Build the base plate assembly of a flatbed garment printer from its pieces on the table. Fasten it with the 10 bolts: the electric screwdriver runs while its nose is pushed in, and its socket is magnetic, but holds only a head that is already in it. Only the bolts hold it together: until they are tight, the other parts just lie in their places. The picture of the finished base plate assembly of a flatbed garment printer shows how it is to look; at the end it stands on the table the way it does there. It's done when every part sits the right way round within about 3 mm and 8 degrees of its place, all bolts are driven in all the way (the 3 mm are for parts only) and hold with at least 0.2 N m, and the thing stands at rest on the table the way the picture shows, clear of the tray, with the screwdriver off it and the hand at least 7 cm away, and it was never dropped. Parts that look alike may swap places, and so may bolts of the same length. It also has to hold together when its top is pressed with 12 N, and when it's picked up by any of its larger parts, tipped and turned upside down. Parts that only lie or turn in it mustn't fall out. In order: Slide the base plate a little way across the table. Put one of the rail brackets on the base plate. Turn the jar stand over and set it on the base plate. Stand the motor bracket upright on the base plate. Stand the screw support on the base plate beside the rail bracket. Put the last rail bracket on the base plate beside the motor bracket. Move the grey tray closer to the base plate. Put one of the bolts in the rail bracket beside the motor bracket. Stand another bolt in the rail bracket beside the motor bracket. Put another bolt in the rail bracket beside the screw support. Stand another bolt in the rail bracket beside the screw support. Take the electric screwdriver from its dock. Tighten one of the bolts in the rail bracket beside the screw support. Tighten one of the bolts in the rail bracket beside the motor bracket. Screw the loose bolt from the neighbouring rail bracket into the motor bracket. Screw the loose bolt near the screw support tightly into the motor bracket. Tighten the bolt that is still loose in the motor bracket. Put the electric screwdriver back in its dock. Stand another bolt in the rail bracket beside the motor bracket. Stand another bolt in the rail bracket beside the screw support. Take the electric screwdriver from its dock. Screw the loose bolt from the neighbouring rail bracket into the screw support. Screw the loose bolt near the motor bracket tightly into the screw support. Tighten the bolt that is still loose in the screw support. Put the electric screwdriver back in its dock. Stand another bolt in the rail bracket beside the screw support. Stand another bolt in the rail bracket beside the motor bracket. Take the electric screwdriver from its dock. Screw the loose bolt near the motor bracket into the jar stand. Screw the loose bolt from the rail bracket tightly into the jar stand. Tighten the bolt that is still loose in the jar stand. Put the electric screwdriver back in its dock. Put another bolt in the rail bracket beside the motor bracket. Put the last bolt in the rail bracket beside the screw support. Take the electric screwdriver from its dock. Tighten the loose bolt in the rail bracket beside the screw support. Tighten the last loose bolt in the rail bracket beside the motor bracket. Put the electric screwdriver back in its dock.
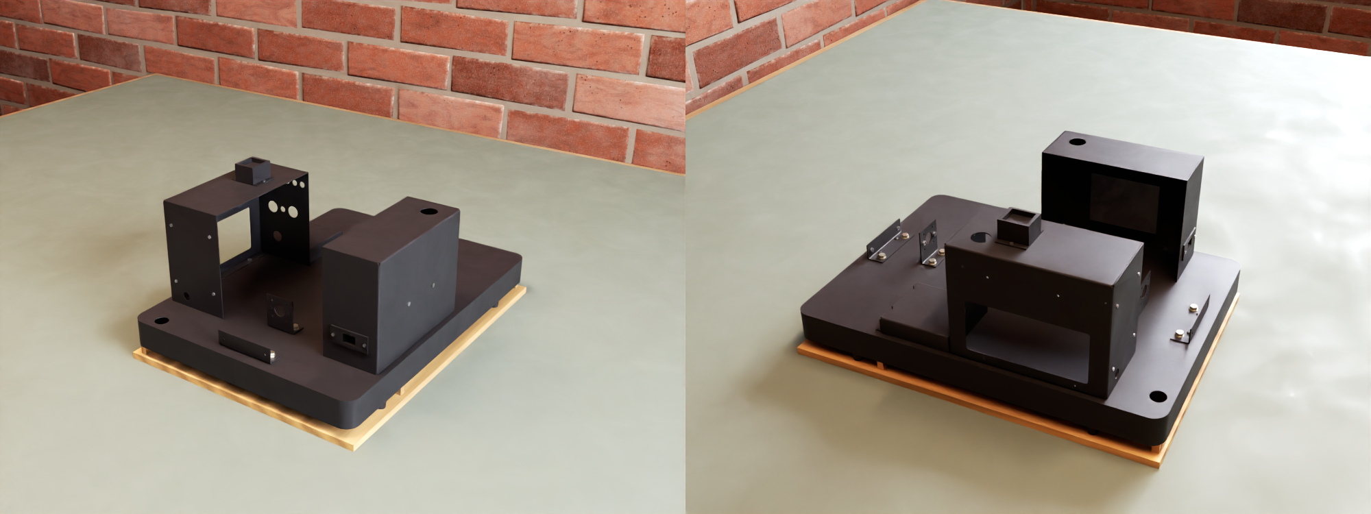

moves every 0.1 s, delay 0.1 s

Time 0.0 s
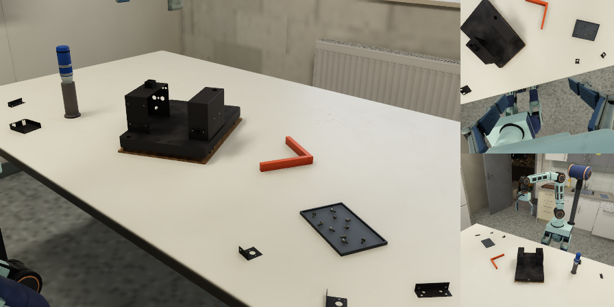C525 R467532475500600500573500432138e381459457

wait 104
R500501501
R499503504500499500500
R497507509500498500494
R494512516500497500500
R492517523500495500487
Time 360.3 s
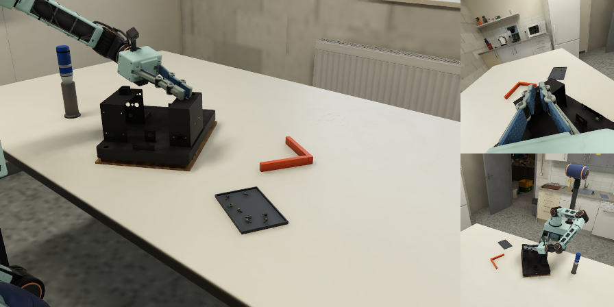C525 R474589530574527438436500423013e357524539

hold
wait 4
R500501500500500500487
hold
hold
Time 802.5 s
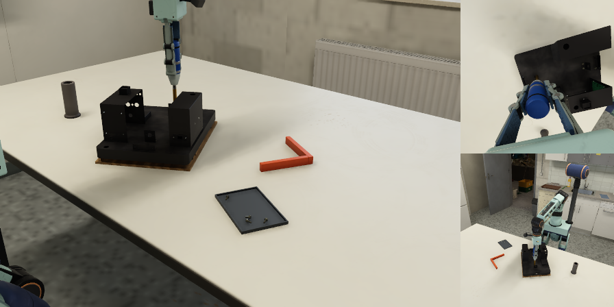C525 R467582564500600500482500402036e399486514

R500505500
hold
hold
hold
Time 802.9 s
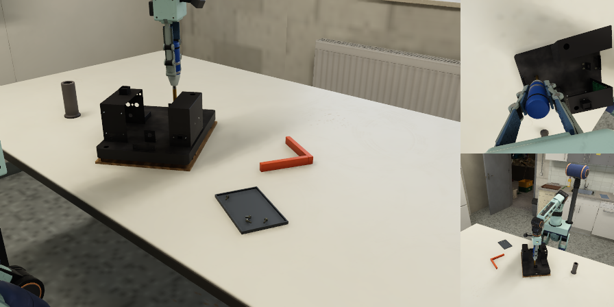C525 R467582564500600500482500402036e399486514

hold
hold
hold
hold
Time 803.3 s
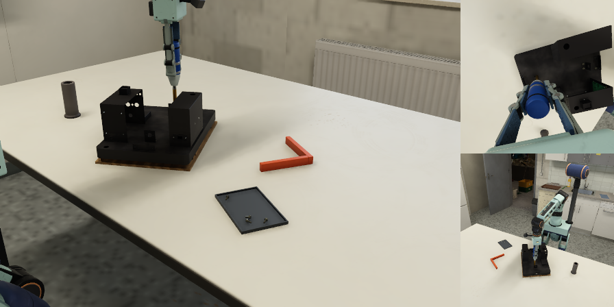C525 R467583564500600500482500402036e399486514

hold
hold
hold
R500504500
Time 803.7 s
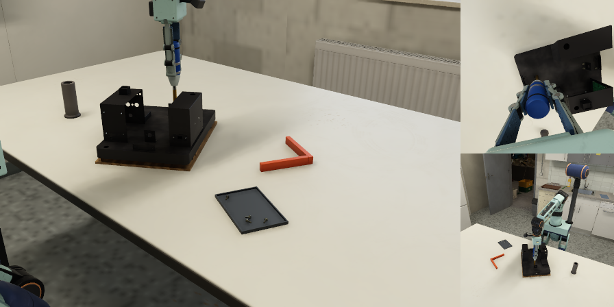C525 R466583564500600500482500402036e399486515

hold
hold
hold
hold
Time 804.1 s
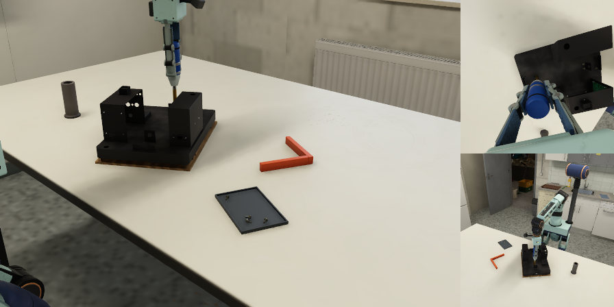C525 R467583564500600500482500402036e399486515

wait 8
R500501500
R500499500
R500497500
R500496500
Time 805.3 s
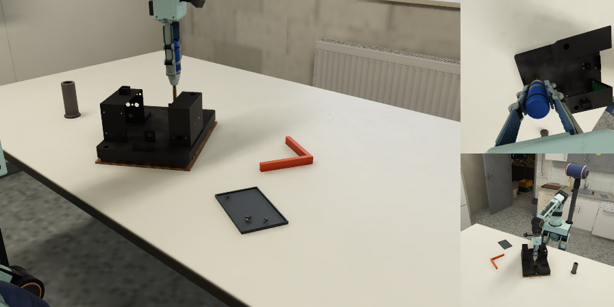C525 R467582564500600500482500402036e399486514

R500495500
hold
hold
hold
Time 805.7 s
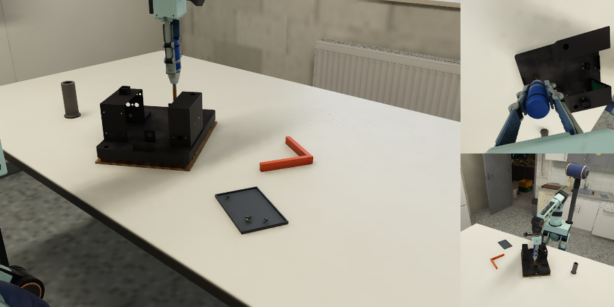C525 R467581564500600500482500402036e399486514

hold
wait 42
R500496500
R500492500
R499485500
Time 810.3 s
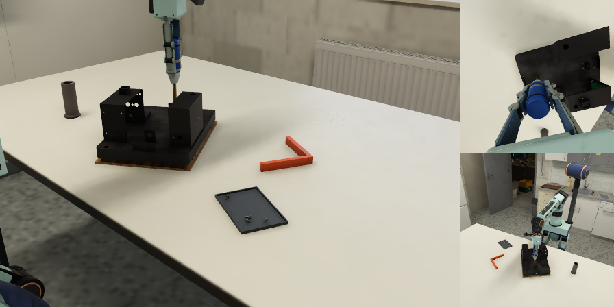C525 R466579564500600500482500402036e399485514

R499480500
R495477502500498500500
R488476505500495500500
R478479509500490500500
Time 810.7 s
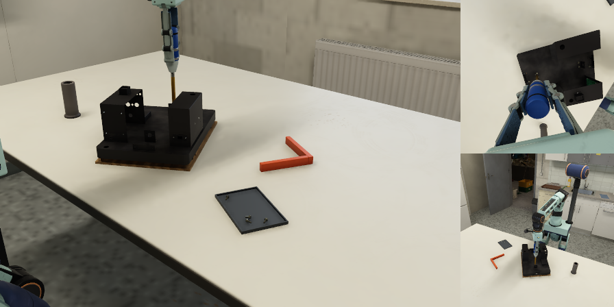C525 R464571565500600500485500401036e397482511

R469484511500486500500
R463490513500484500500
R460493514500482500500e479491496
R457494515500481500500
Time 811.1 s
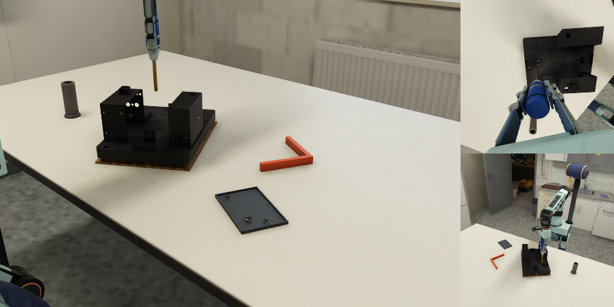C525 R446566572501600501513501401036e389477509

R455494515500480500500
R454494515499480501500
R455494516499481501500
R454495517500480501500
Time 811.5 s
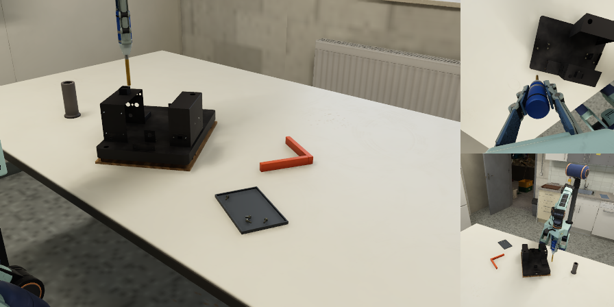C525 R426564579500600500542500409036e381474507

R455494515500480500500
R455494515500481500500
R454495516500481501500
R454496516501480501500
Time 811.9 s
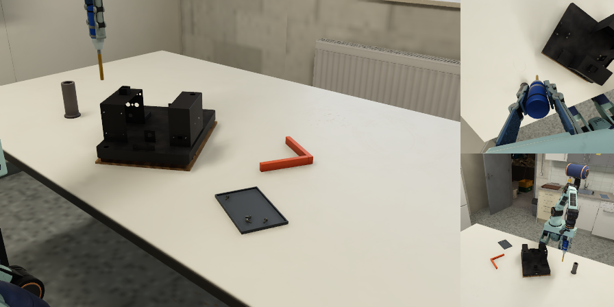C525 R408562585500600500565500424036e375473506

R456495514501481501500
R459494512500482500500
R465495511500485500500
R475498508500489501500
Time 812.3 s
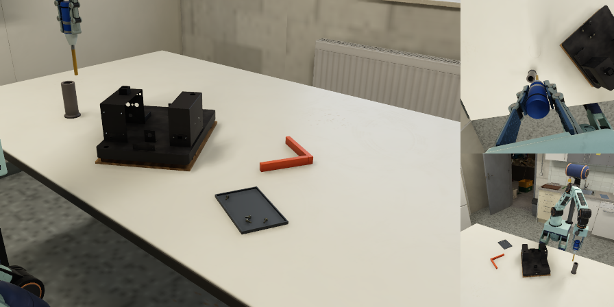C525 R391560590500600500582500443036e370473506

R483498504500493501500
R492498501500497500500
hold
hold
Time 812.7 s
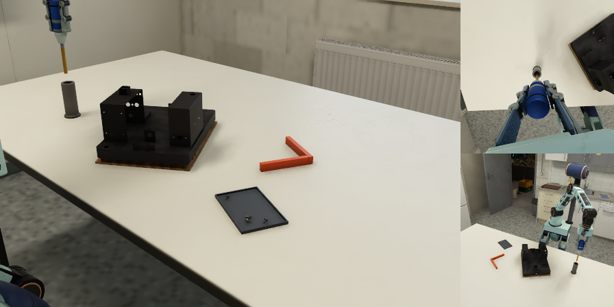C525 R386560591500600500586500449036e369474507

R500499500
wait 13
R500501500
R500506500
R499512500
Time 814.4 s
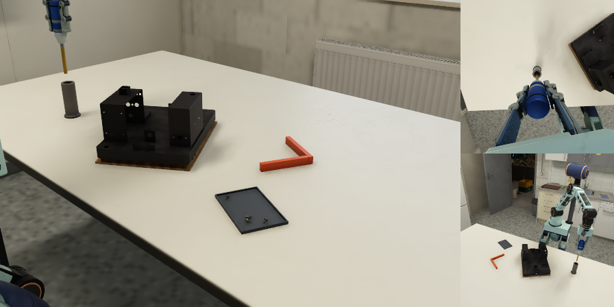C525 R386561592500600500586500449036e369474507

R499517500e496503504
R500518500
R500514500
R500507499
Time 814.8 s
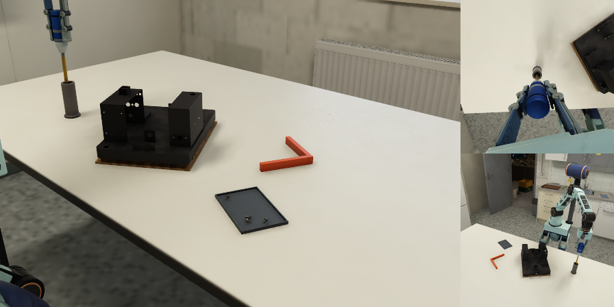C525 R386568592500600500586500449036e368475509

R500502499
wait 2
R500499500
hold
R500502500
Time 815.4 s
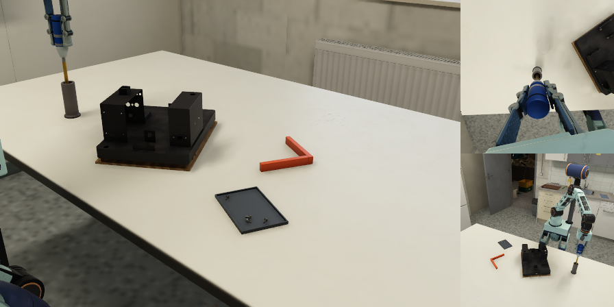C525 R386570592500600500586500449036e368475509

R501505500
R501512500
R500518500
R499524500
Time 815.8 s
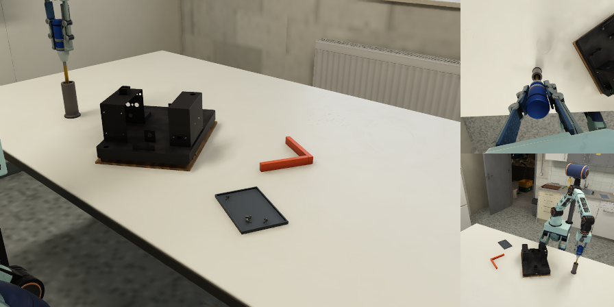C525 R386577592500600500586500449036e368477511

R499527500
R500527500
R500524500
R499516500
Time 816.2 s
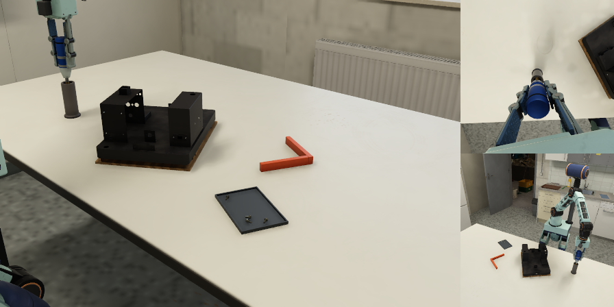C525 R386587592500600500586500449036e368480514

R500511500
R500506500
R500503500
R500501500
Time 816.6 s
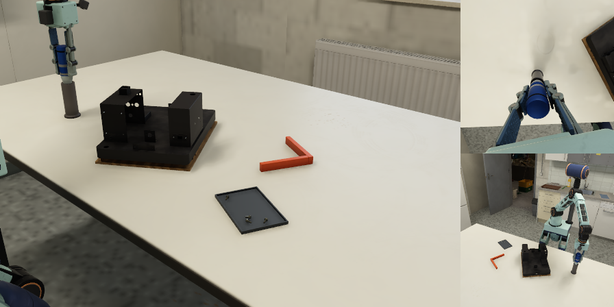C525 R386591592500600500586500449036e368481516

hold
hold
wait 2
R500501500500499500522
hold
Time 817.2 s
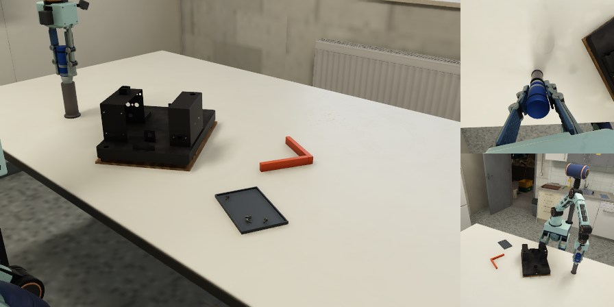C525 R386591592500600500586500450039e368481516

R500501500
hold
hold
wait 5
R500498500
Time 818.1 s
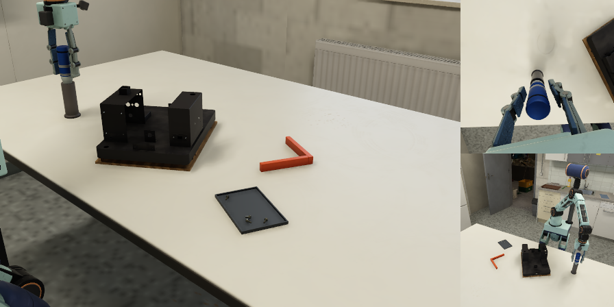C525 R386591592500600500586500450058e368481516

R500493500
R500486500
R500479500
R500472499
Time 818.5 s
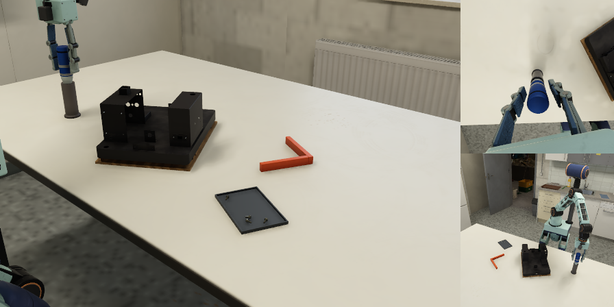C525 R386584592500600500586500450058e368479514

R499465500
R499464500
R500468500
R501474500
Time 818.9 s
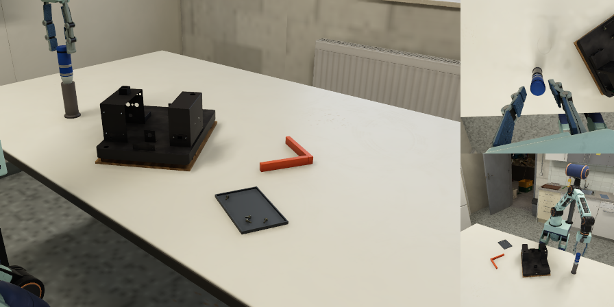C525 R386569592500600501586500450058e369476509

R501484500
R500491500
R500496500
hold
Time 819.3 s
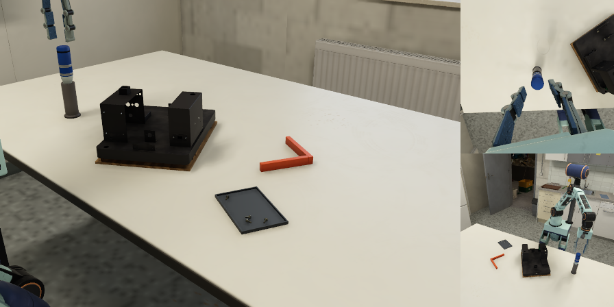C525 R386566592500600500586500450058e369475508

hold
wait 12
R500499500
R501496499500501500500
R504493497500503500503
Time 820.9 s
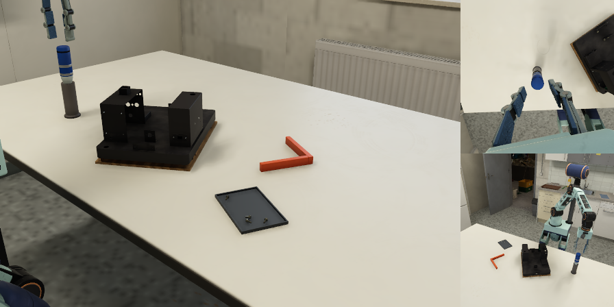C525 R386565591500600500586500449059e369475508

R510493491500505500500
R517496485500509500493e500492489
R525500477500514500500
R530503472500517500492
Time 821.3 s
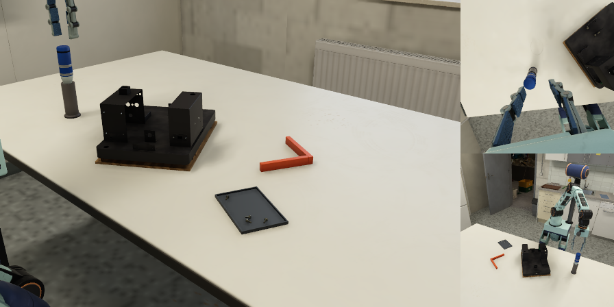C525 R393563585500600500578500438055e370471503

R535505469500519500500
R536507469500520500500
R535509468500520500500
R534510467499520500495
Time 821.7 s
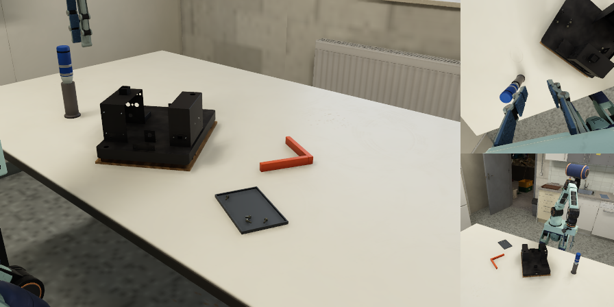C525 R410567570500600501553501415049e373467496

R536510465499521500500
R535509466500520500500
R534508466500520499500
R534507465499520499495
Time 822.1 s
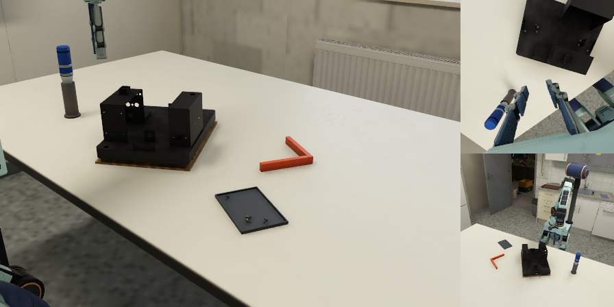C525 R426571554500600501525501403044e377464491

R534508465499520500500
R535508464500521500500e506499497
R534509465500521500500
R534510465499520499495
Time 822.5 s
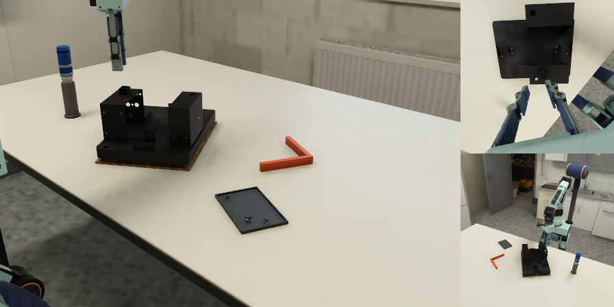C525 R439574541500600501497501400042e380464489

R534510464499520499500
R533509462500520500500
R533509463500520500500
R533510463499520499496
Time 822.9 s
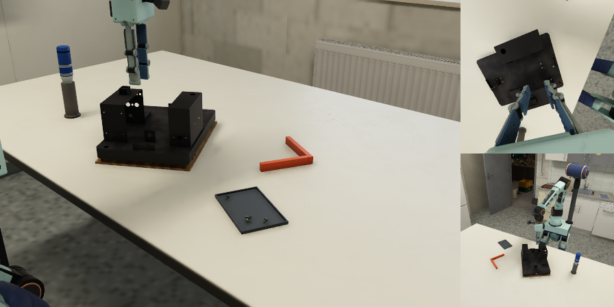C525 R454578525500600501467501406037e386465490

R532509463499520499500
R532509462500521500500
R531509463500521500497
R531510463500520499495
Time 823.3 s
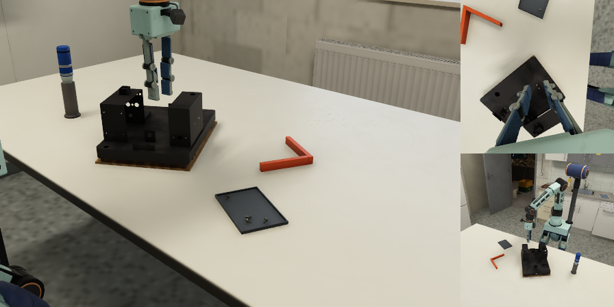C525 R470583506500600500436500423028e395468492

R531510464500519499500
R531512463499520499500
R530515464499520500500e527516508
R530516465500519499495
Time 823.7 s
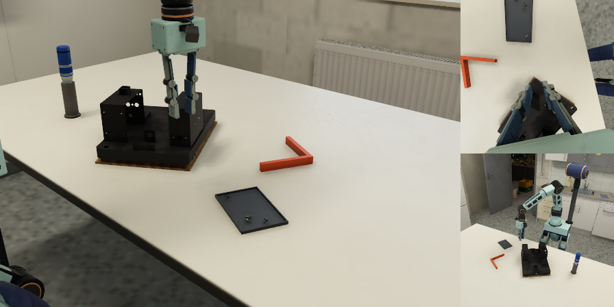C525 R481588492500600500418500442028e406474494

R529517465500519499500
R528518465500519499500
R528520465500519499500
R527520465500519500496
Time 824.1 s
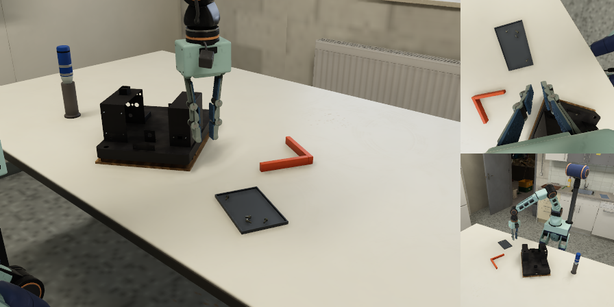C525 R496597475500600500404500472020e420482494

R526520464500519500500
R526520465500519499500
R526519466499518499500e528526493
R526520465499519499495
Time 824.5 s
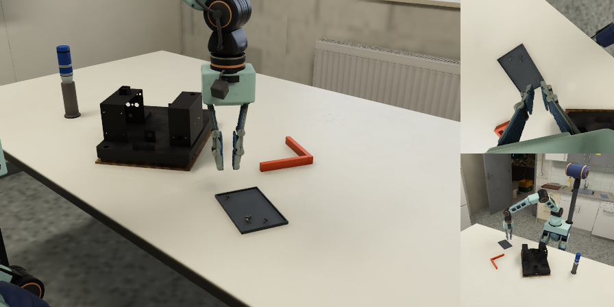C525 R506605461499600500400499497019e434493490

R526520465500519499500
R525518466500518499500
R522516471500515499500
R517514477500512499500
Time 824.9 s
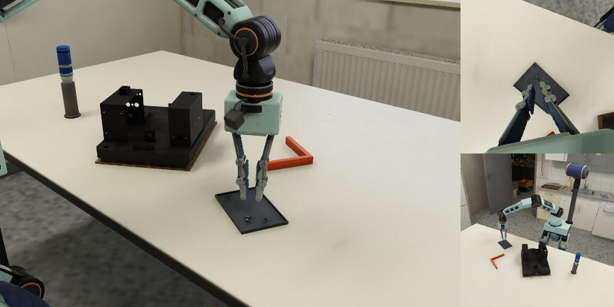C525 R517614445499600500403499526014e446506483

R511509485500508499500
R506505491499505499503
hold
R500500499500501499495
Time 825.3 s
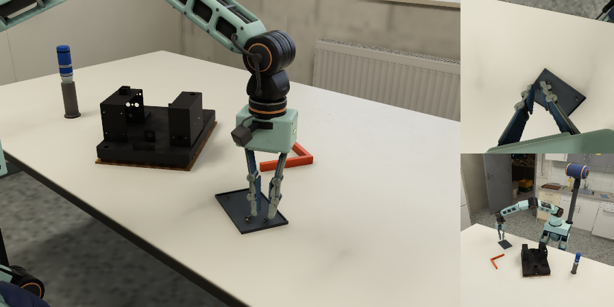C525 R520616442500600500405500532017e449510480

R500499500500500499500
hold
hold
hold
hold
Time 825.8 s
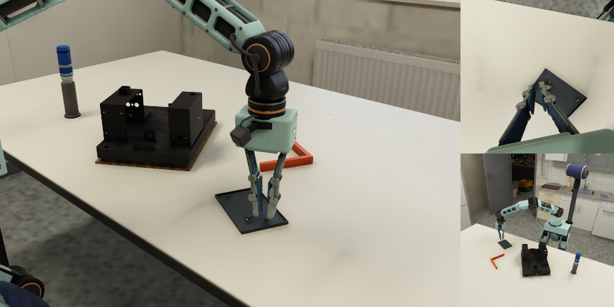C525 R520616442501600500405501532012e449509480

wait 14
R501502503
R502504505
R503507509500501500500
R503509511500502500500
R503510510
